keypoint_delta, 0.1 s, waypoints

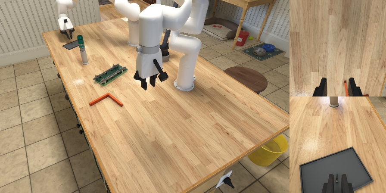R -616 707 1570, 36 67 -65, -88 0 -48, 12. L 16 502 669, -1 100 0, -83 0 -56, 34. Camera 771, 0 66 76, 100 0 0

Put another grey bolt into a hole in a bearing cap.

R503504497
